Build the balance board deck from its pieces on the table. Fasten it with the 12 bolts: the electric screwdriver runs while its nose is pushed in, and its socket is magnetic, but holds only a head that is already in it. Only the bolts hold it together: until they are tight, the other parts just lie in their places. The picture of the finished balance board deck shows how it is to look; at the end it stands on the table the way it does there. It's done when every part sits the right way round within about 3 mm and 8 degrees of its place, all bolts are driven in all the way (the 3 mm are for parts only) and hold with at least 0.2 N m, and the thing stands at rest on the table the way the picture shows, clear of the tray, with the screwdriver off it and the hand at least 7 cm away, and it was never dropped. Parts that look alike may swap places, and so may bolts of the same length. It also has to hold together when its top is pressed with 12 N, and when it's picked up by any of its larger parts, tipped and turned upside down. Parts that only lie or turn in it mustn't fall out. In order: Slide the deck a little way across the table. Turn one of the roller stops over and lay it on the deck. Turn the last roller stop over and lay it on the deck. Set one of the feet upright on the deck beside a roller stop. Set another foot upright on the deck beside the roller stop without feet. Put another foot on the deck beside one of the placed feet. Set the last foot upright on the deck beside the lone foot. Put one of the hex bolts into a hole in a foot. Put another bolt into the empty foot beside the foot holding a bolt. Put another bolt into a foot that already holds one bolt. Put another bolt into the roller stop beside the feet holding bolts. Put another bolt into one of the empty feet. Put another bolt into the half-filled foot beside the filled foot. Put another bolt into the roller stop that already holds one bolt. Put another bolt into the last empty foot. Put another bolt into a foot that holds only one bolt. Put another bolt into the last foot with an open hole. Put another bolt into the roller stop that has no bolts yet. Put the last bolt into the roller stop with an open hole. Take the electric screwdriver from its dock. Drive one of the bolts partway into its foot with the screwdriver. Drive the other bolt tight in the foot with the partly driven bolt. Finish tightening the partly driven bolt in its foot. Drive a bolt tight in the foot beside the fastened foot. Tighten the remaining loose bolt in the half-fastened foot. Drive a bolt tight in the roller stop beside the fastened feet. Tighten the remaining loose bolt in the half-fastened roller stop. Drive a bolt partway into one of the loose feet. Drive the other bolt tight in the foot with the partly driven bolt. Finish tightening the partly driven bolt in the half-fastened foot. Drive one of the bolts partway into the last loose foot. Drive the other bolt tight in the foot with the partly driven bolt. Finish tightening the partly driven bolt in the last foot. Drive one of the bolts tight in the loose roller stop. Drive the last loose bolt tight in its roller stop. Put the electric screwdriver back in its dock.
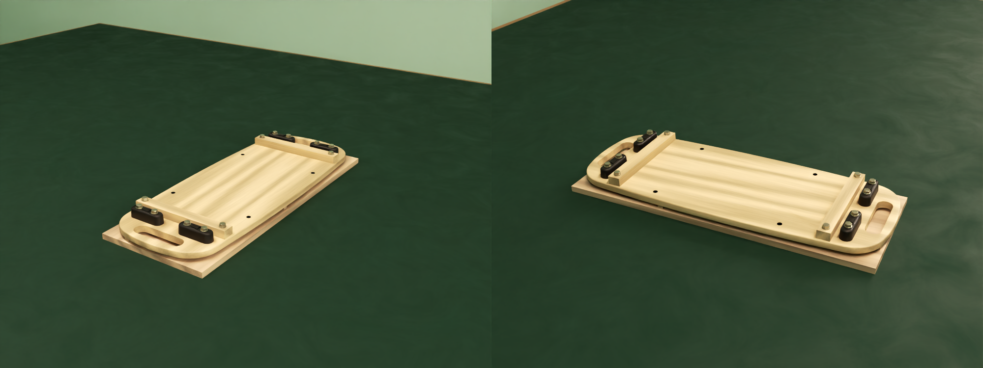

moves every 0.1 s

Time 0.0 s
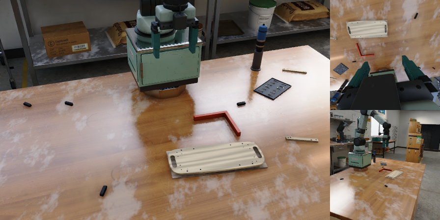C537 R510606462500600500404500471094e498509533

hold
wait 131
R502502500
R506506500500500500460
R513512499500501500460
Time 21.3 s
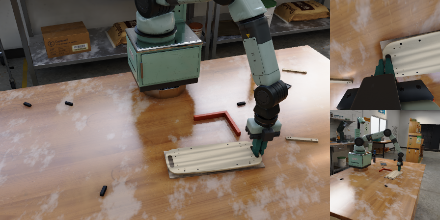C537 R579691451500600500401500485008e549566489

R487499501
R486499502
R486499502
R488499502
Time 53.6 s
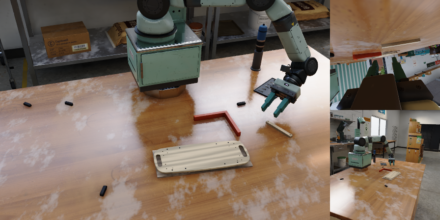C537 R598681494438547437572500430040e585589542

R500500501498480502500
R500500500497481501500
R500500500497481502500
R500500501497481502500
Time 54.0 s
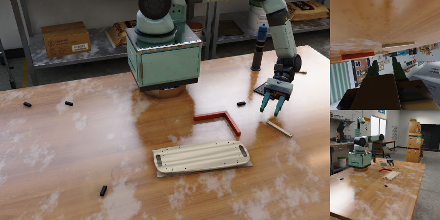C537 R597681494457543421588500452040e585585551

R500500500497480501500
R500500500497480501500
R500500500497480501500
R501500501497480501500
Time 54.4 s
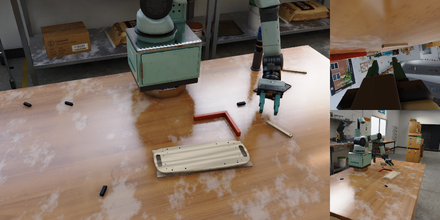C537 R598681494481539410598500479040e585582561

R501500501497481500500
R500500501497481500500
R500500501497481500500
R500500501497480500500
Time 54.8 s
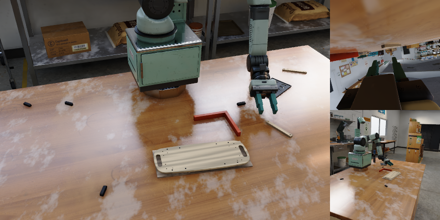C537 R598681494506535407600500506040e584583572

R501500501496480500500
R501499501496481499500
R501499501497481499500
R500500501497481499490
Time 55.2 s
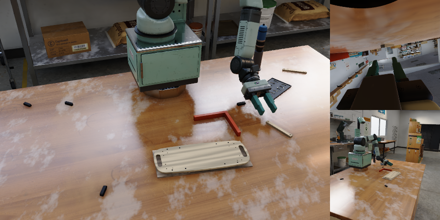C537 R598681494529531409595500530040e582588581

R500500502497481499500
R500501502497481499500
R501501502498484499500
R501500501498487499500
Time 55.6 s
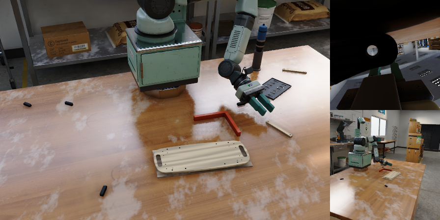C537 R598681495553527420584500555030e582595583

R500500501499492499500
R499500500499495499500
hold
hold
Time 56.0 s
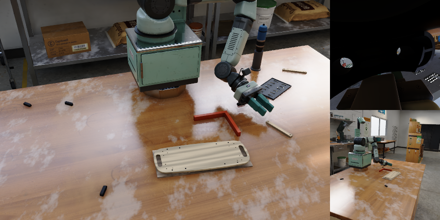C537 R598681495558526423580500560030e582598582

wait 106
R500499500
R500497500
R501494500
R501492500500502499500
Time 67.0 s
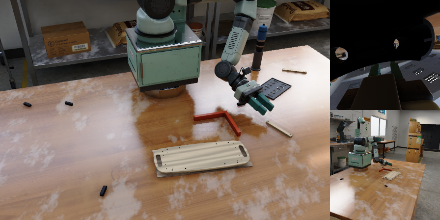C537 R598680495558526423580500560030e582597582

R501490500500504497492
R503488499499507494500
R505487498499510492500
R506490498499513491500
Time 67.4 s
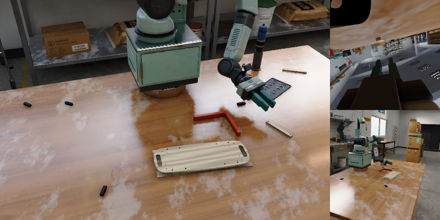C537 R599675495552521417585495552022e582593583

R507493499499515489500
R507496499499516489500
R507498498499517488500
R507498498500518488500
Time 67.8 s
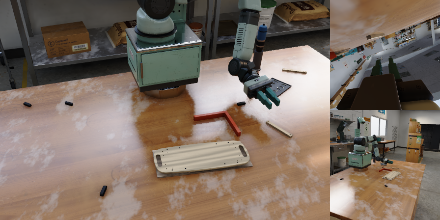C537 R602673494535513407593481533022e582591582

R508498498500517489500
R508498498501517489500
R507498498501517489500
R507498498502517489500
